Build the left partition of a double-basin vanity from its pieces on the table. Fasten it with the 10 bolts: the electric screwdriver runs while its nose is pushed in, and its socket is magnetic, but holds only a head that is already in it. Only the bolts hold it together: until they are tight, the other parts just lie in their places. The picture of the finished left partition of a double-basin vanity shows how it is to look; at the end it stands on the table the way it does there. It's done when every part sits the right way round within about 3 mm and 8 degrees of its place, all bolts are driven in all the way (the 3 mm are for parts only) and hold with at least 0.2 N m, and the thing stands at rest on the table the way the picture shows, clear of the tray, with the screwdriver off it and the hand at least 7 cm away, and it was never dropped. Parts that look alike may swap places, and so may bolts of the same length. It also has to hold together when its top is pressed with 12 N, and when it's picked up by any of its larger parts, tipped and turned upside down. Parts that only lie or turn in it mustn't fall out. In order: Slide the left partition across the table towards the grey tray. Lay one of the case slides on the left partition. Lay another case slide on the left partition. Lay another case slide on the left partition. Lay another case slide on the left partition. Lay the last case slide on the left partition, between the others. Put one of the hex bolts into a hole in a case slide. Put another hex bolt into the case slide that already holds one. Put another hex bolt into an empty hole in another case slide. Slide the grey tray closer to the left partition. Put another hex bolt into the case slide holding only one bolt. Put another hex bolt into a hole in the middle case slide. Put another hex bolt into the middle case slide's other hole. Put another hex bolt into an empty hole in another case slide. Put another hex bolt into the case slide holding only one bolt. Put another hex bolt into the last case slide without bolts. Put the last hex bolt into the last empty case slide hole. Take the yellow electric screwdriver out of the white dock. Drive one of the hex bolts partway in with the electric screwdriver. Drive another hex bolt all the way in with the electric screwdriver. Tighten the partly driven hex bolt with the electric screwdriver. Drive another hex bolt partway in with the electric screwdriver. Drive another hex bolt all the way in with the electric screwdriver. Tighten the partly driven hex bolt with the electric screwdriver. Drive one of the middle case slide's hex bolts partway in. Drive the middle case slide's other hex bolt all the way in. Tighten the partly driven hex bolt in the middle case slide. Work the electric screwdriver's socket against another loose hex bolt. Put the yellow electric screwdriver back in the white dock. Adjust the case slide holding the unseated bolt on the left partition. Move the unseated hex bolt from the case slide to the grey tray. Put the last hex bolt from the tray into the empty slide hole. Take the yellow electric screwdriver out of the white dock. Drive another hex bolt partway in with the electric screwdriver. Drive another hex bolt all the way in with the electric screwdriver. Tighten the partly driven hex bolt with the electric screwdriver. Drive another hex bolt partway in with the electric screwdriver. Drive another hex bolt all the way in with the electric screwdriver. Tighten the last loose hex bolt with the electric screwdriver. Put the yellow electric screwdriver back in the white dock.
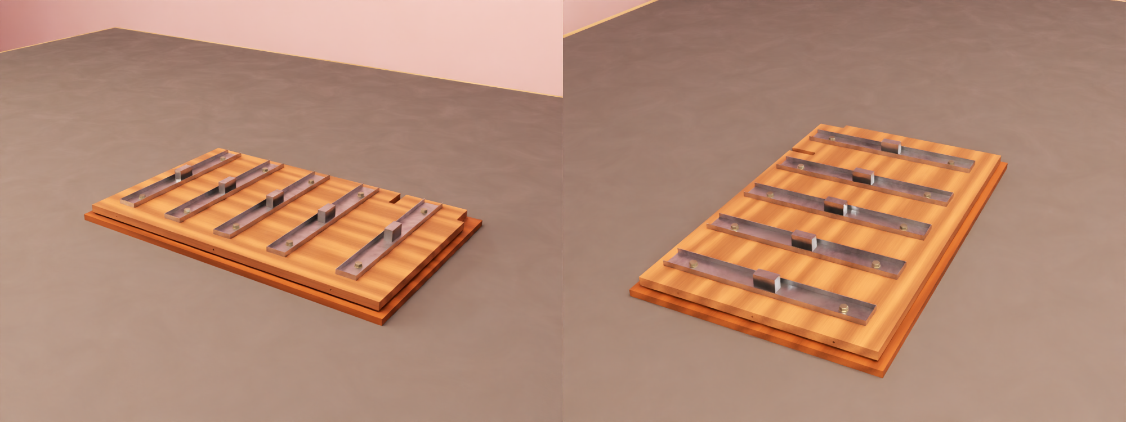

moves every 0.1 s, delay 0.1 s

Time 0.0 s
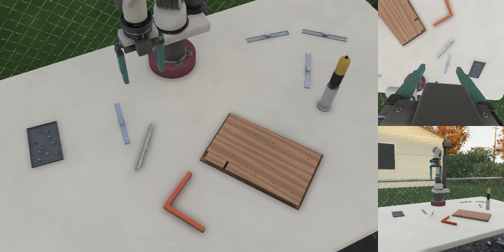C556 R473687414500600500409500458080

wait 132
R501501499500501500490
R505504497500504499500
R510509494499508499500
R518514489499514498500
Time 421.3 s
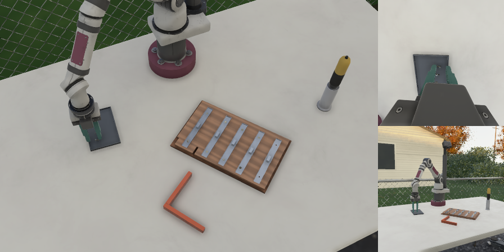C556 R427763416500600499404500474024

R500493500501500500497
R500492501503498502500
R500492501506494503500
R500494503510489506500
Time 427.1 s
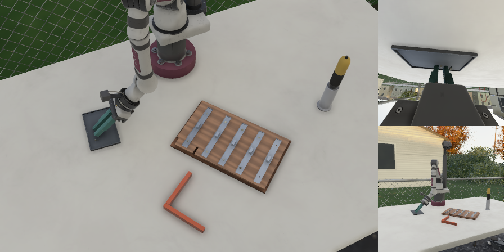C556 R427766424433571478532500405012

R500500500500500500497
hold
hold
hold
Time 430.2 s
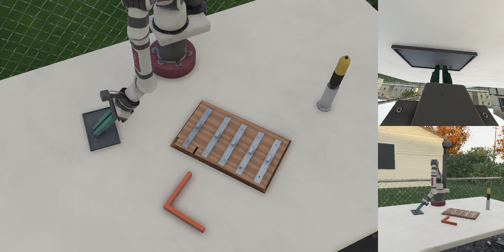C556 R427765424433571478532500405007

R509491499497504497500
R520490496494508494500
R531490493491513491500
R541491489488518488500
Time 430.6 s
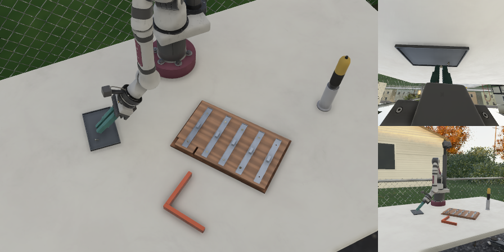C556 R432761423435573478526494404007

R548493485485522485500
R552494482485525484500
R553495480486526483500
R552495479486527483500
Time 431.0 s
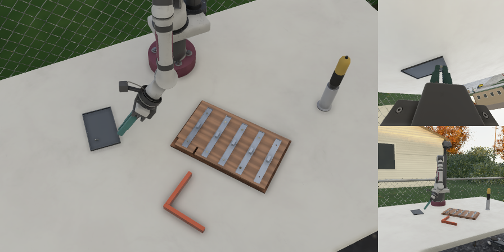C556 R451758417443580482492473404007

R552496479487527484500
R552496479488528484500
R552496480489528484500
R553497481490528485500
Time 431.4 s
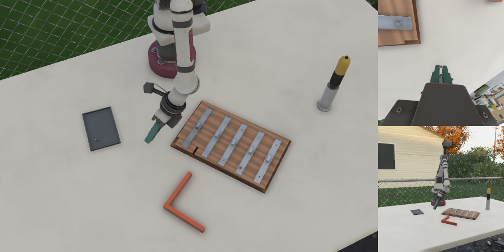C556 R476755408458590486443462427007

R552498483492529486500
R553499484493529486500
R554501485494529486500
R554501486495529486500
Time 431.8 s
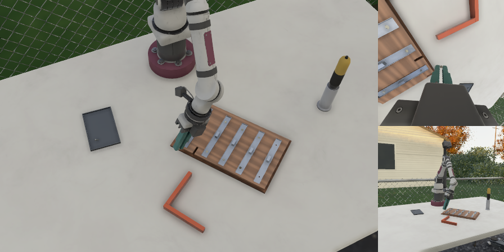C556 R496754401469595490415468457007

R553499488495530487500
R553499489497530488500
R553500488498529488500
R553502487498527489500
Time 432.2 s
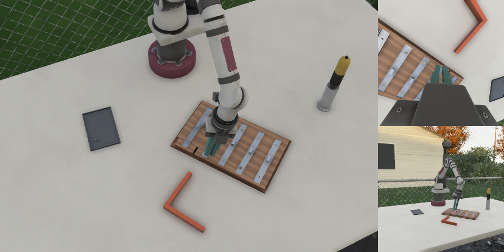C556 R519754396482598495402482500007

R551504485499524490500
R547507482500521491500
R542511478500517493500
R534512479500513495500
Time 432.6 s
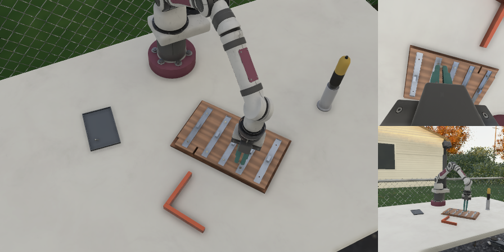C556 R542756389495600499408496539007

R525512484500509496500
R516510489499505497500
R507507494499503498500
R502504497
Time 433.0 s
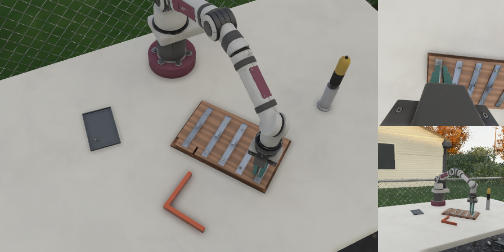C556 R551760383499600500413499549007

hold
R500501499
hold
hold
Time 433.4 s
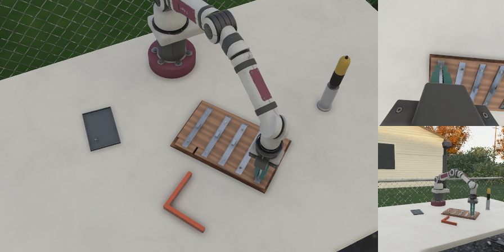C556 R552761383500600499413500550007

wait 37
R500500501
R501501502
R502502503
R502503503
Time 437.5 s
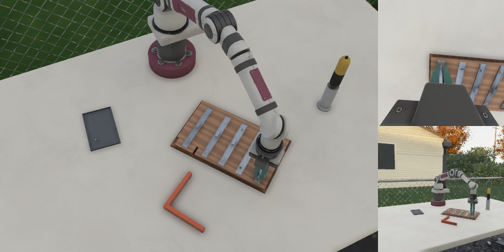C556 R552761383500600499413500550007

R502502502
R501502502
R500502501
hold
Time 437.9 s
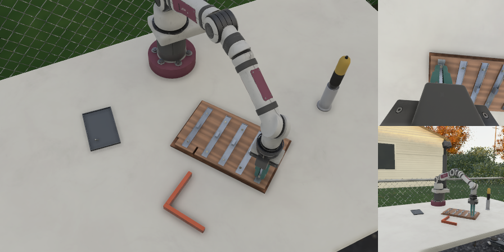C556 R553762384500600499413500550007

R500501500
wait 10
R500501500
hold
R500501500
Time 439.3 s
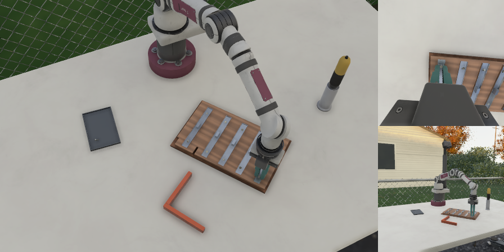C556 R553763384500600499413500550007

hold
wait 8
R500500500500500500515
R501500500500500500504
hold
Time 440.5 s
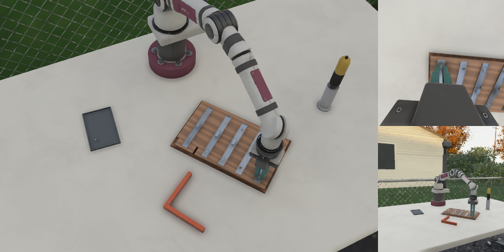C556 R553763384500600499413500550013

hold
hold
hold
hold
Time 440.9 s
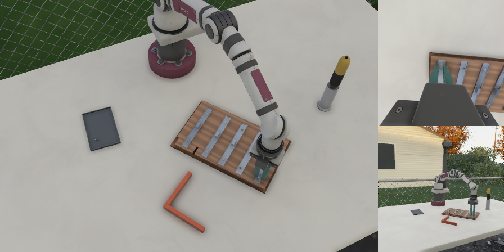C556 R553763384500600499413500550011

hold
hold
hold
hold
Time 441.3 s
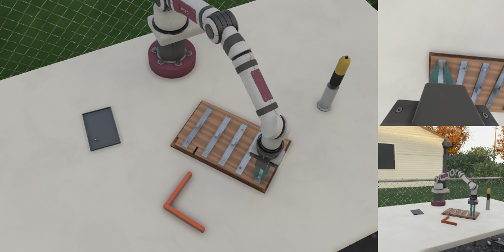C556 R553763384500600499413500550011

hold
hold
hold
hold
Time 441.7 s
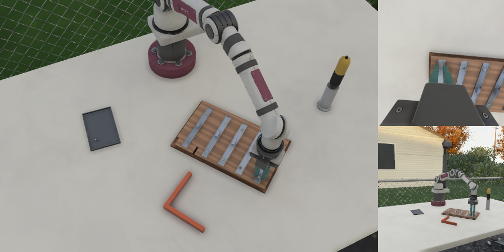C556 R553763384500600499413500550011

hold
hold
hold
hold
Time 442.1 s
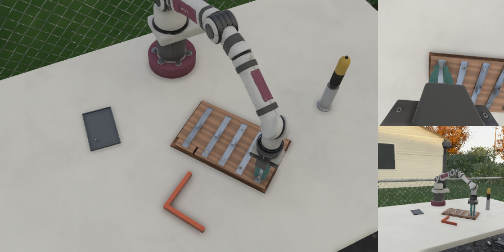C556 R553763384500600499413500550011

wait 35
R500499500
R500497500
R499495500
R499493500500500500506
R495492500500500499500
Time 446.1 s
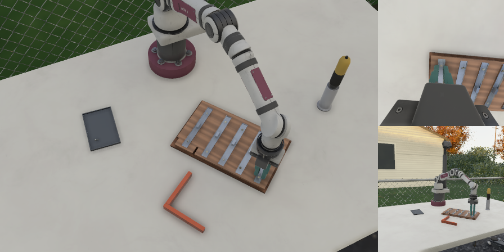C556 R553762384500600499413500550011

R489492500501501498500
R479493500501504497500
R470494501502506495500
R460496501503507494500
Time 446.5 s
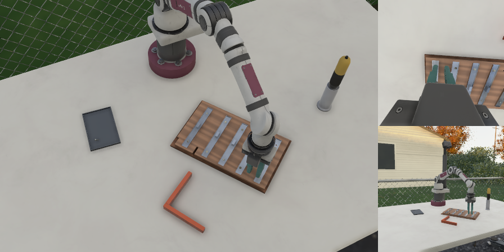C556 R544758384505600501416504554017

R452496500503507493500
R450497502503508493500
R450498505504508493500
R451498506504508493500
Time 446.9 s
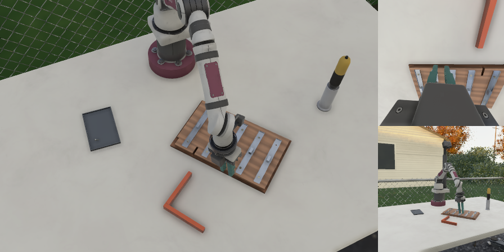C556 R526757385515599503422510562017

R451498506504508493500
R450499508505508494500
R450501509505507494500
R451502509505507493500
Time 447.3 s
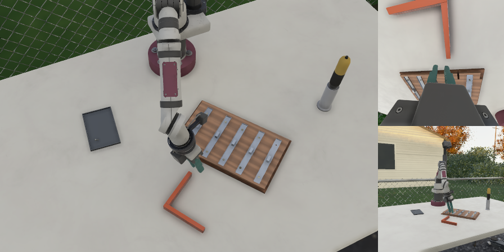C556 R502757388528596507433514573017

R453502509505508493500
R453502511506508494500
R452502513506508494500
R452502514506507493500
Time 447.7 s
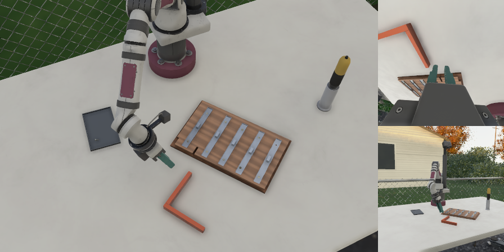C556 R484757392538592510442515580017

R453503515506507493500
R453504517507507493500
R453504518507507494500
R454504519507507494500
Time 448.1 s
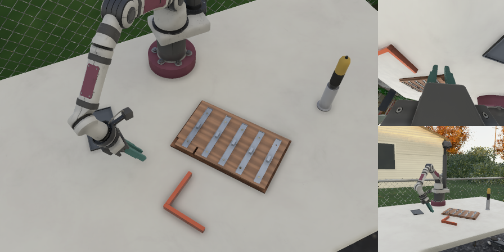C556 R463758399550586513453514587017

R456504520508507493500
R457504521508507493500
R457504522508507493500
R458505522508506494500
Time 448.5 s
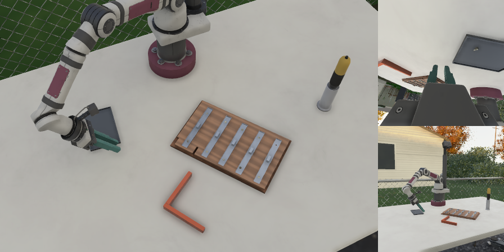C556 R444760407560578516465508593017

R462506521508506494500
R471506517506505496500
R481507513504503497500
R489507508
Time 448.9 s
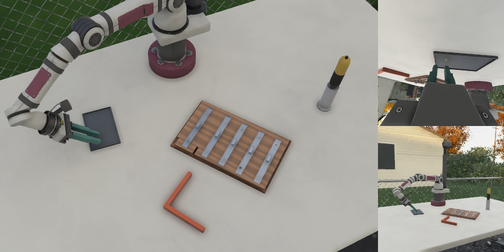C556 R429762416568571518473501596017

R496507503
R499505501501500500500
R500503500
hold
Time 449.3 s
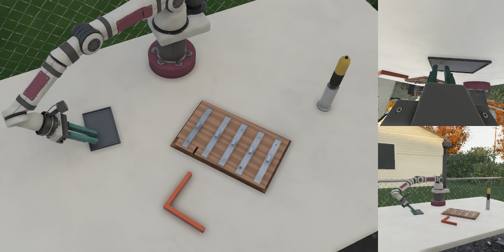C556 R428764417568571518474500596017

hold
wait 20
R500500500500500500494
R500501500500499500500
R500502501
